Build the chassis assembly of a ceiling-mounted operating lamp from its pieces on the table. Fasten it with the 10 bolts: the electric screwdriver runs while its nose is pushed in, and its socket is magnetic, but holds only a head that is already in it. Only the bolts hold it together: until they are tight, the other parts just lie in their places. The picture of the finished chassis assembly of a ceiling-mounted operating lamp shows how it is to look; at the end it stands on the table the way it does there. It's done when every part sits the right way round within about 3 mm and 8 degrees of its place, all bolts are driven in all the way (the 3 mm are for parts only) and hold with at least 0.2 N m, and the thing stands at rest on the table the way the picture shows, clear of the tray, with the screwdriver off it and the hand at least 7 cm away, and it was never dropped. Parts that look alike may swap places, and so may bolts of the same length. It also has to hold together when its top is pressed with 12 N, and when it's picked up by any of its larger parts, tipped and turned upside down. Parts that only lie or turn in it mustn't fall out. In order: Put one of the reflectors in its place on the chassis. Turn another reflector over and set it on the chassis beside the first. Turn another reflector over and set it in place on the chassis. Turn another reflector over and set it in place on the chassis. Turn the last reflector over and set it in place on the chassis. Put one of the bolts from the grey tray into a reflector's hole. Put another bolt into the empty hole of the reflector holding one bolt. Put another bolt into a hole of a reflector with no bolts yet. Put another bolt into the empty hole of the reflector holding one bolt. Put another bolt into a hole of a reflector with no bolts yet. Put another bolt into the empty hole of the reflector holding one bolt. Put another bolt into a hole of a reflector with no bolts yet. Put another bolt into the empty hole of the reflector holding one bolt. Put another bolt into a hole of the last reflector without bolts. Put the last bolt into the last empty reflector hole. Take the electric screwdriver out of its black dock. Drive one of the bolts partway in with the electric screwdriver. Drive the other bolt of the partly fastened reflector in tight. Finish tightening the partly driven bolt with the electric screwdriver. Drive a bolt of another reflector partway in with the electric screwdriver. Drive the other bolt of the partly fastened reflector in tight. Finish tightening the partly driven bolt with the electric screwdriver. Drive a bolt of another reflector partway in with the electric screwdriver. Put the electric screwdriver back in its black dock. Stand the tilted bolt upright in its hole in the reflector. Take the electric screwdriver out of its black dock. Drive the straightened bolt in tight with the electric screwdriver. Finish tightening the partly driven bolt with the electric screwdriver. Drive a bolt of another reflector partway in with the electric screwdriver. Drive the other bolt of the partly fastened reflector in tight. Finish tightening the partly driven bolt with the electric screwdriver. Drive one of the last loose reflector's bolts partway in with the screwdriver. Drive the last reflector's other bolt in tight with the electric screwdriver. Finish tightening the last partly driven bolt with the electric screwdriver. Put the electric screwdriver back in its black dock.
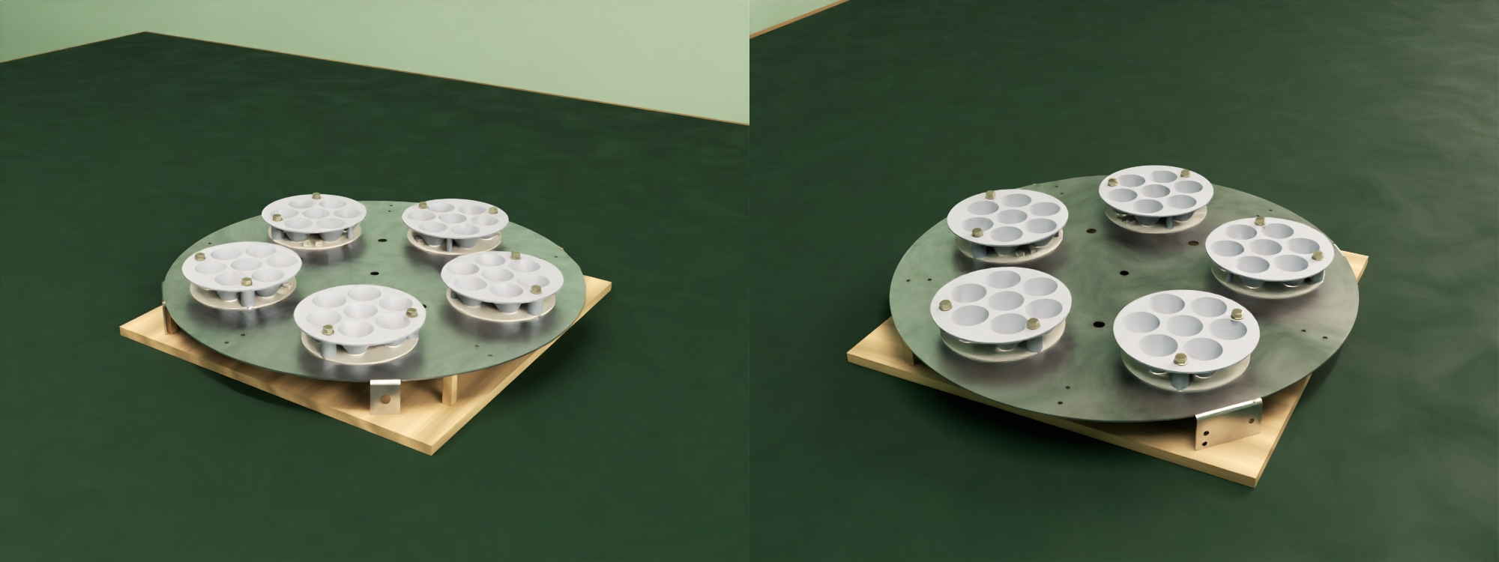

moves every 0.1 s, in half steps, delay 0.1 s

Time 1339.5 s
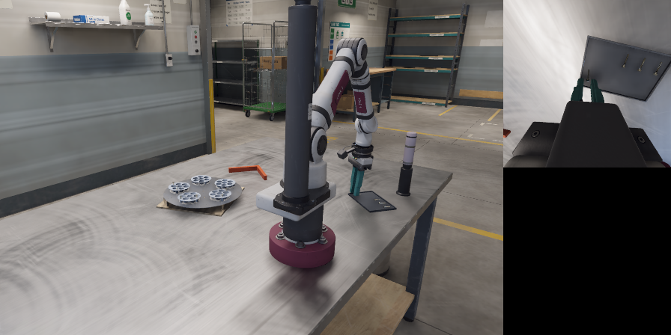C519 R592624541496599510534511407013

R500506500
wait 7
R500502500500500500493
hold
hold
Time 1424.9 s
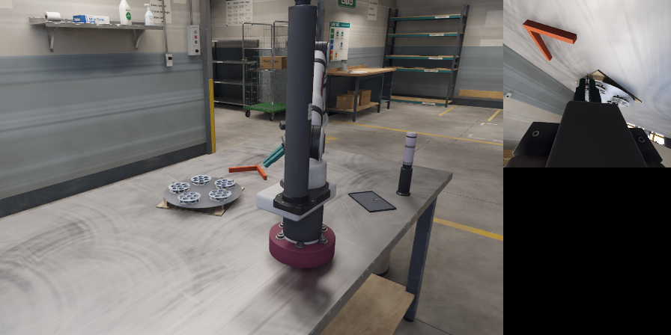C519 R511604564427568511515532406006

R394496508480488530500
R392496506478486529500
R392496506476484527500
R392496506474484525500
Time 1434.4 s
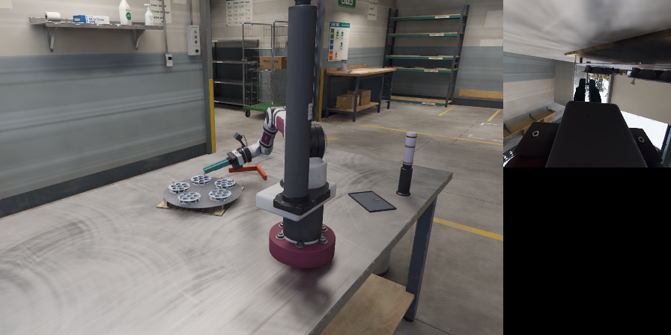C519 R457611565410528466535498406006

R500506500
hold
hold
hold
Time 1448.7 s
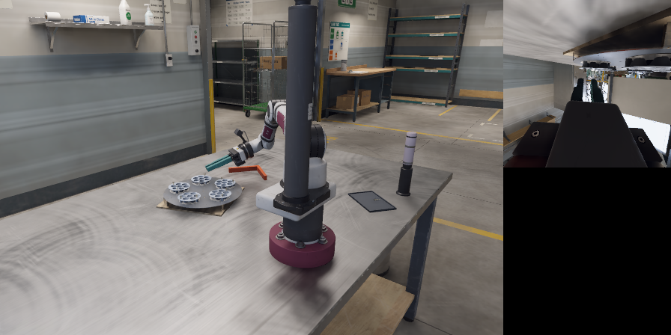C519 R461608565413535465535494406013

R599502487493498447500
R605512484491498444500
R607516482491500446500
R610518481491502448500
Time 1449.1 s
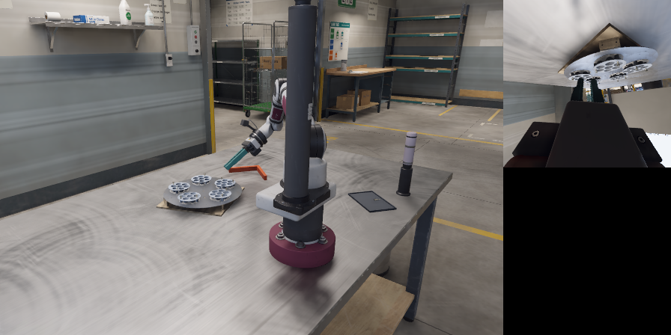C519 R480608563431562463530478407013

R612518479493502449500
R612514481493504449500
R610510481495504451500
R610506477494504453500
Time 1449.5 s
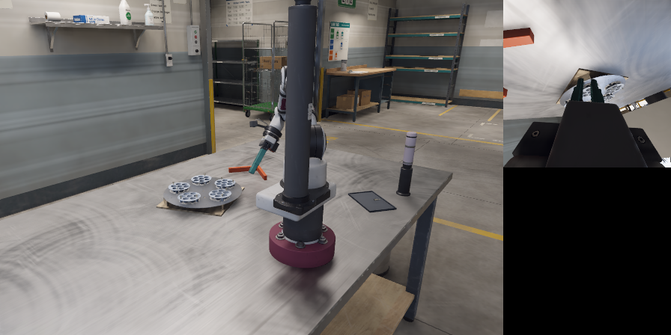C519 R504611559456581462516465408013

R612502475496504453500
R612500475498504453500
R612498477498504455500
R610494477498502455500
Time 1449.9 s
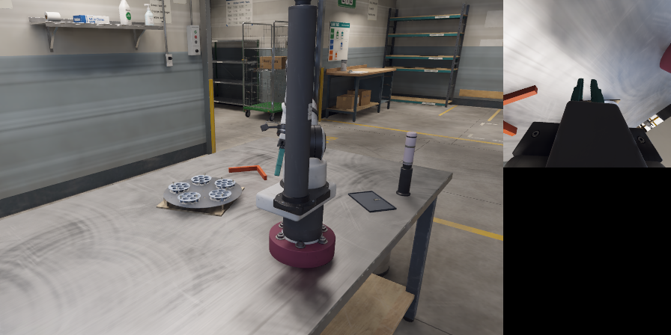C519 R527612554483591462500461408013

R610490475500502456500
R610488475502502456500
R610486477502502456500
R612482477502500456500
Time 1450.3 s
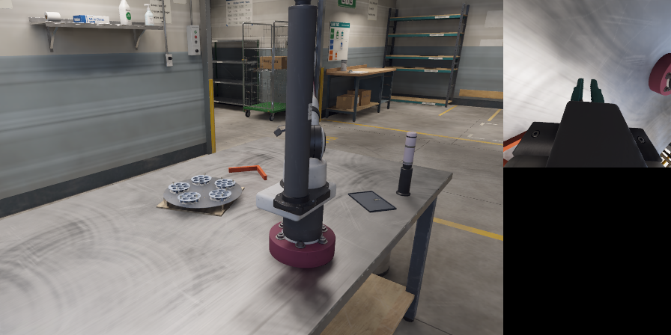C519 R551610549510592462485464408013

R612478477504498456500
R612474477506496456500
R610472479506494456500
R610468481508492457500
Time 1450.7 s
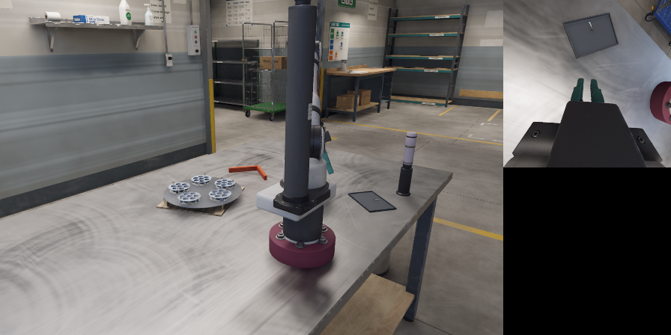C519 R575606544537586466476474407013

R607468482510490457500
R605470484512484457500
R601476487514476459500
R590488488515470466500
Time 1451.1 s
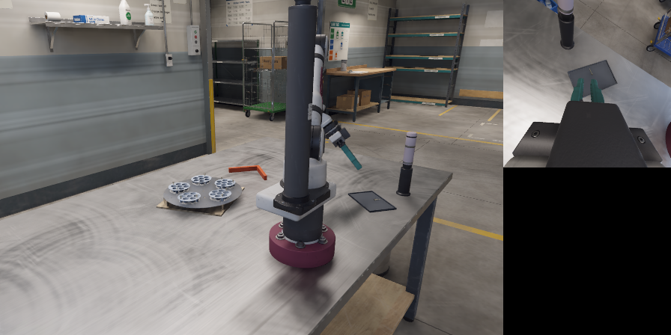C519 R598600540564573476478488403013

R572506488514464474500
R543528484510462487500
R515550478506462499500
R492566473501466508500
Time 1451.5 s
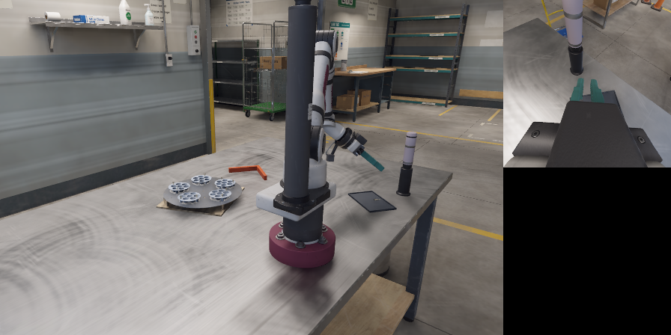C519 R613601537578562501501500400013

R478574469498474516500
R477570473496482516500
R483558479494490511500
R489542488497494506500
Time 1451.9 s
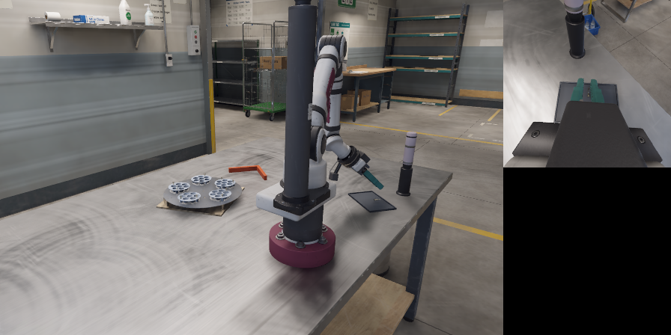C519 R610615532571568516521501402013

R495526495
hold
hold
hold
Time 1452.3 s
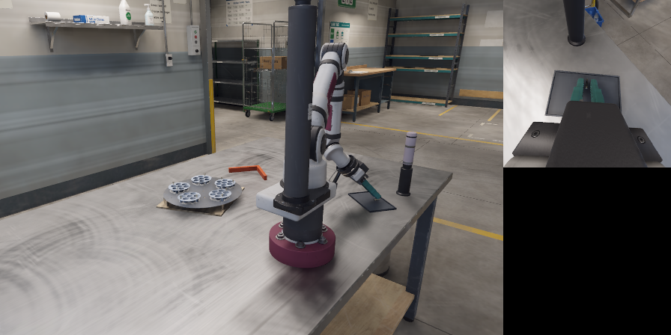C519 R609622530569570517524500403013

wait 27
R500502500
R500506500500502500500
R500510500
R500512500498502502500
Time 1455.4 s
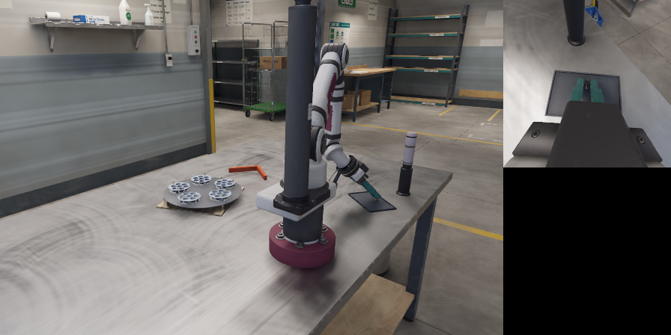C519 R609622530569570516523500403013

R498510500
R498508500
R500504500500500500493
hold
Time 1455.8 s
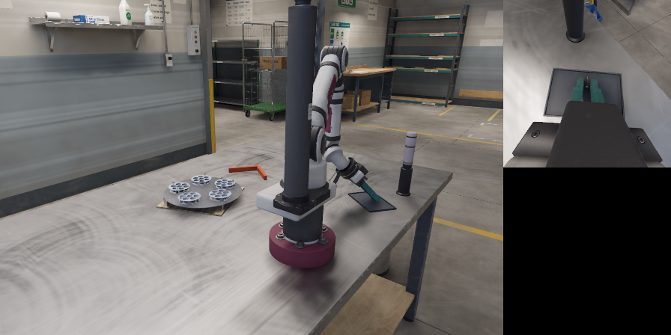C519 R608624530569571515522499402013

hold
hold
hold
R500502500500500500497
hold
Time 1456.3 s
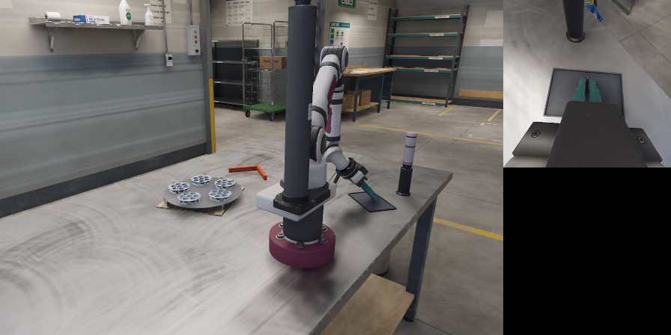C519 R608624530569571515522499402006

hold
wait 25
R500498500
R500492500
R502480502
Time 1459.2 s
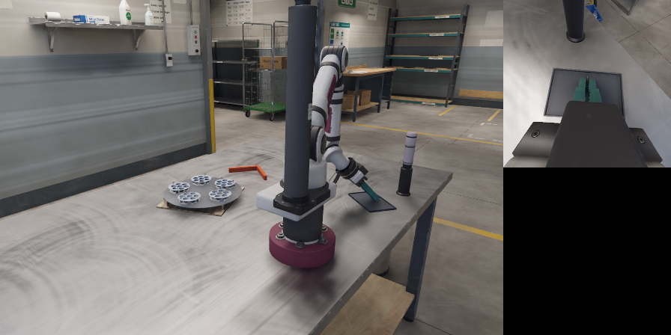C519 R608624530569571515522499402006

R501466506502502498500
R498452514502508498500
R491440523503512496500
R478438531502516498500
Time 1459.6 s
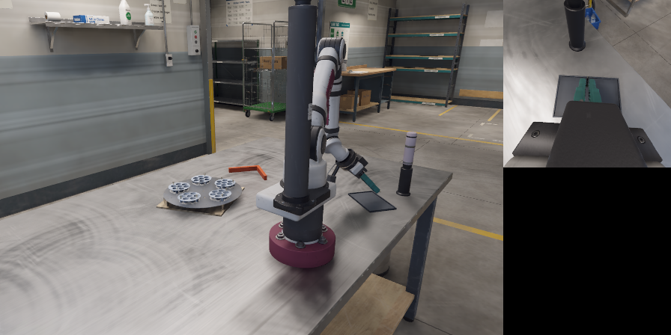C519 R608615532570570513518500402006

R461444537501520504500
R440456538501522510500
R420474538500522518500
R407492534499518524500
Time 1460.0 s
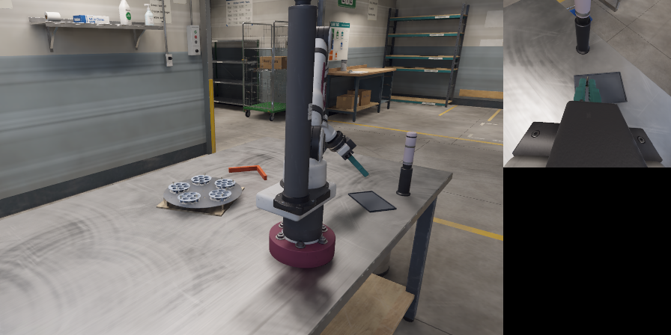C519 R598604540568573504504502400006

R399504529498512530500
R394510526498508532500
R390512525498506532500
R390512525498502532500
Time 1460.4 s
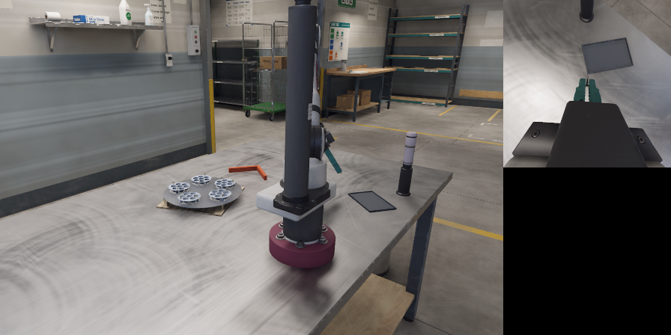C519 R576605545552585497495500400006

R388512523497500534500
R386510521497500534500
R388508519499498534500
R390506519499496534500
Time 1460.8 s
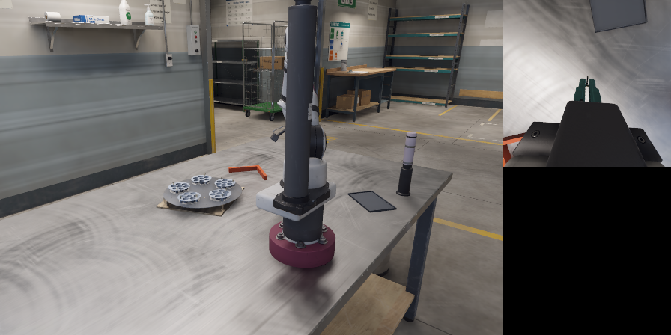C519 R552607550532595495495497400006

R388506519499496534500
R388506519499496534500
R389506517499496534500
R391502517499494534500
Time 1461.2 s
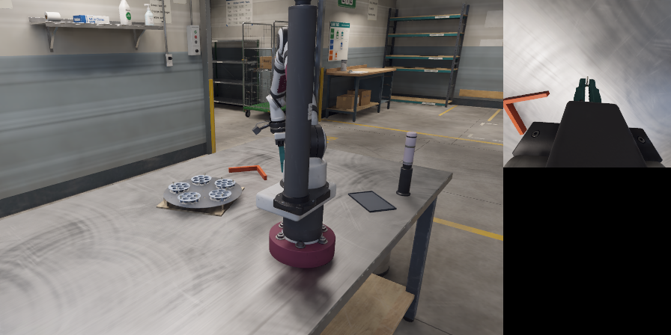C519 R528608554510599495499495400006

R391498515501494534500
R389496513501494534500
R389494511501494534500
R388492511501494534500
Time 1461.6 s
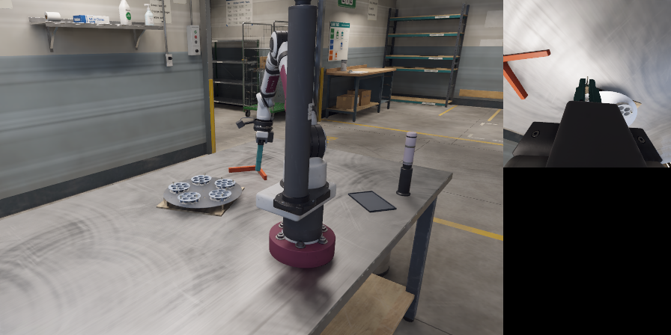C519 R504607557487599495504496400006

R384490508501494534500
R384490506501494534500
R388488505503494535500
R391488503503494535500
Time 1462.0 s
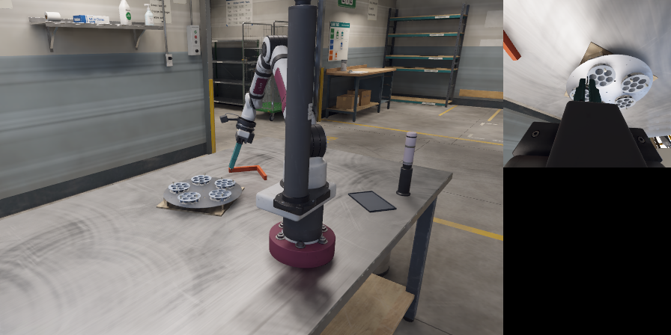C519 R480605558464593495510498400006

R391490503501496534500
R397500500500496532500
R411512498500496528500
R434522497501498522500
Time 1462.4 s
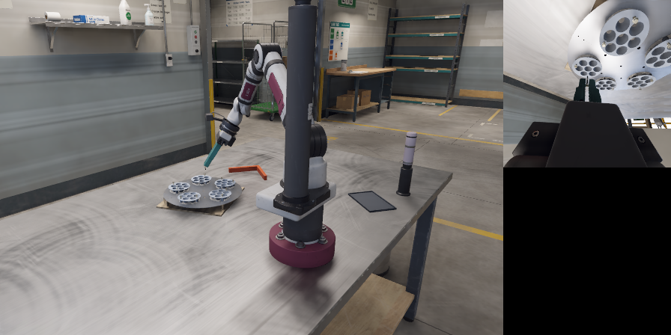C519 R457604558445583494513501401006

R456528494500500514500
R476528495499500508500
R490524497
R498514500
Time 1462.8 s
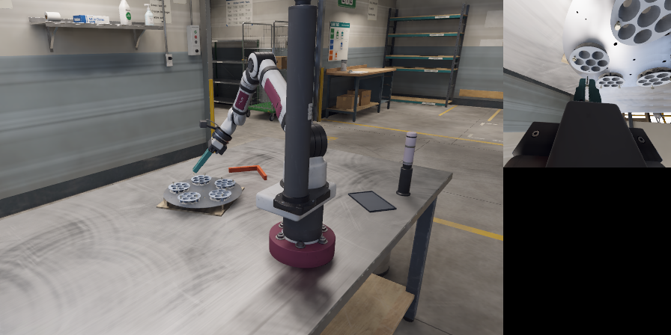C519 R449609558438578493514502401006

R500506500
hold
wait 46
R500502498
R498504498
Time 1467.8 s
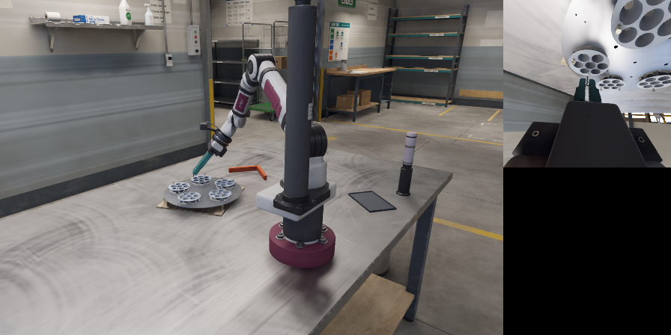C519 R449610558437578493514502401006

R498506498
R498506498
hold
R500502500
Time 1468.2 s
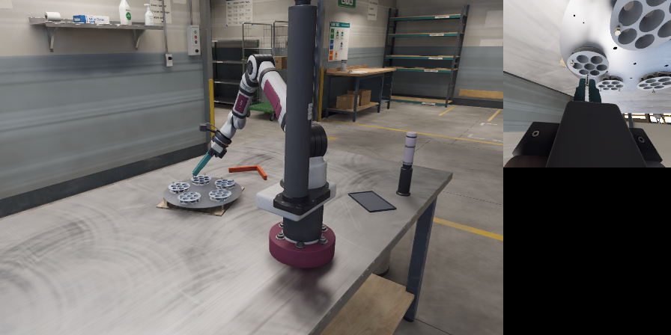C519 R449611557437578493514502401006

hold
hold
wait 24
R500500500500500502500
R500502500499500504500
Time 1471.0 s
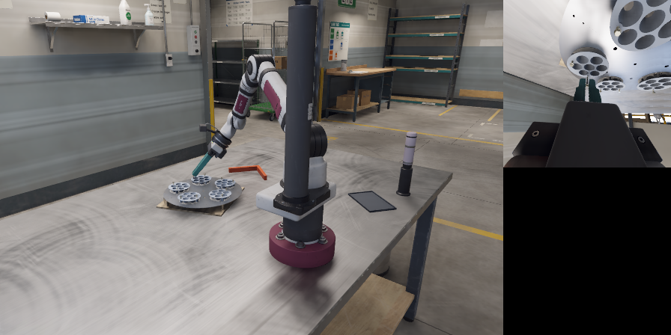C519 R449612557437577493514502401006

R500502500497500504500
R500502500497500504500
R500504500
R500506500
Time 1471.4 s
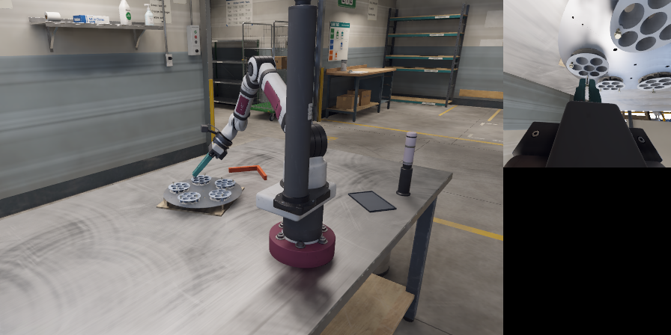C519 R449612557435576492514501401006

hold
R500502500
hold
hold
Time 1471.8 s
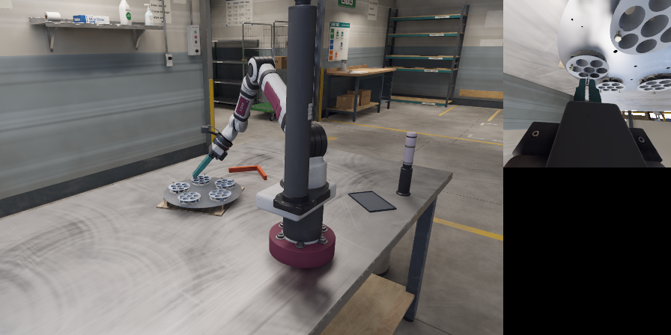C519 R449613557435576492514501401006

hold
hold
hold
hold
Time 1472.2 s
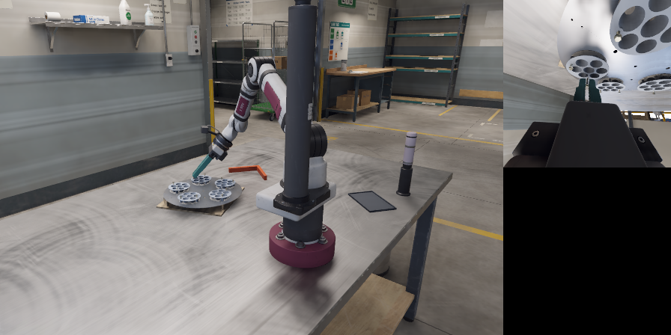C519 R449613557435576492514501401006

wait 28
R500502500
R500504500
R500506500
R500506500500500500507
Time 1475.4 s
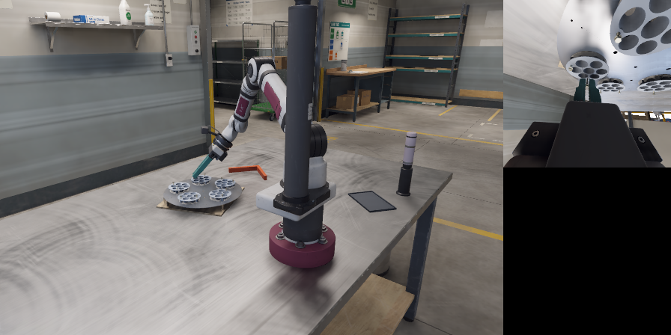C519 R449614557435576492514501401006

hold
hold
hold
hold
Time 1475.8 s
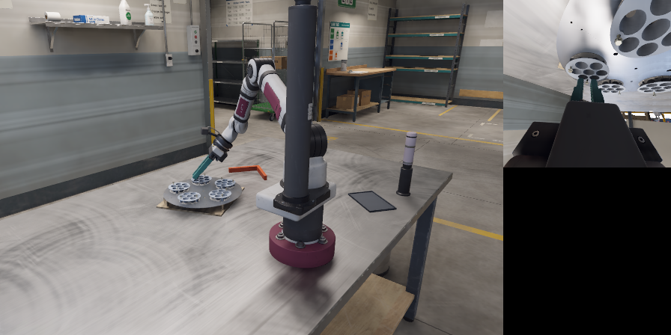C519 R449614557435576492514501401013

hold
hold
hold
hold
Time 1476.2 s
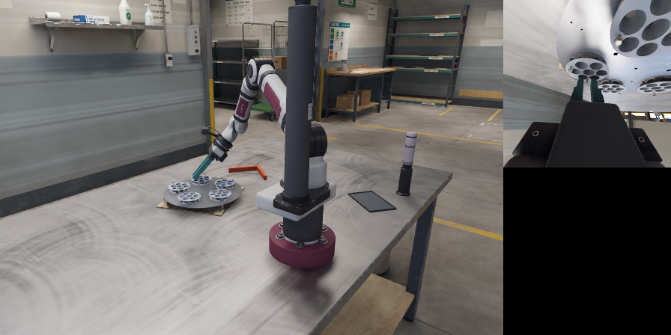C519 R449614557435576492514501401013

hold
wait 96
R500498500
R500494500
R502486502
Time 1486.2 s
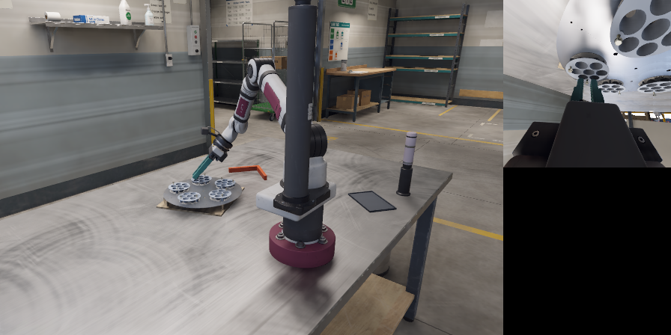C519 R449614557435576492514501401013

R506476503502500498500
R519468509506500497500
R536460515508500497500
R556458522513500496500
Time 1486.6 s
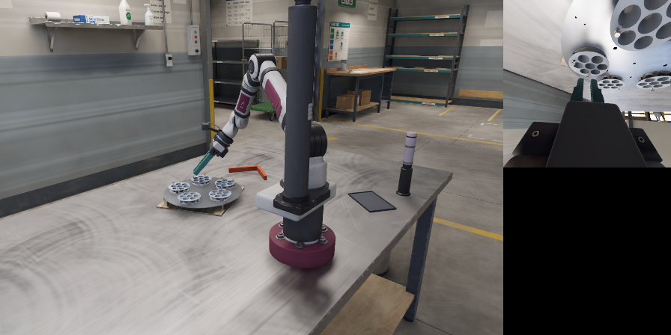C519 R450609558436576494514504401013

R573462526517498492500
R587466528518498488508
R593468529518498488500
R595470527518498486513
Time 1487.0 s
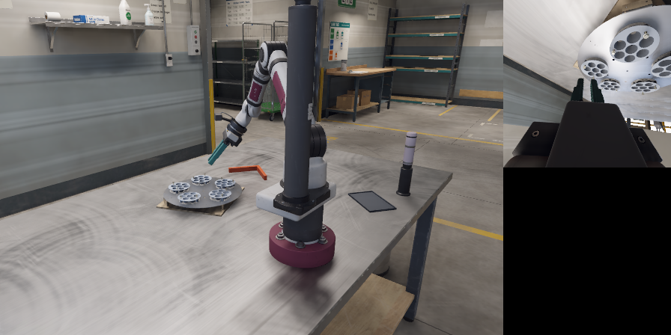C519 R465601563439580503515514402013

R597470525518496484500
R598470523516496484505
R600470520514496484500
R601472518514498484506
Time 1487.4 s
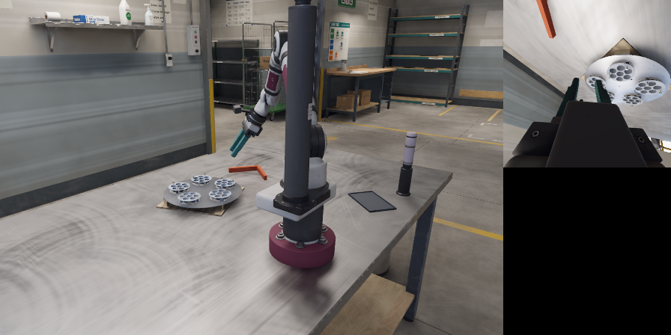C519 R486594569447584512518526405031

R603474518514496484500
R605476516513496482505
R603478512511496481500
R604478508509496481505
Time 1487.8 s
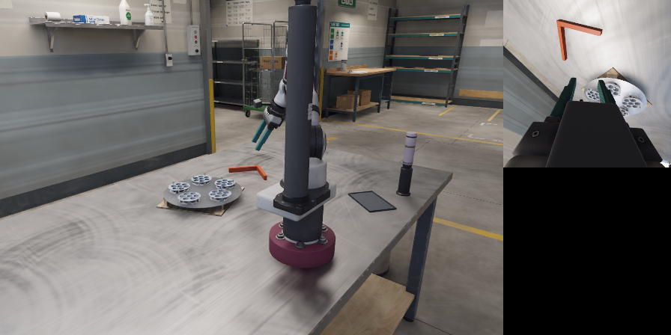C519 R508588573456587520524533409042

R604478506507496481500
R605476502507496481505
R605478496507496481500
R606478492504494482500
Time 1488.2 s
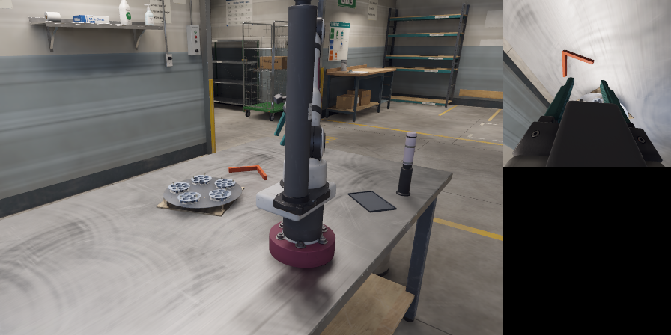C519 R530583574466591525531536412052

R606478494502494482500
R604478494503494480506
R606478492501494480500
R606480490500494482500
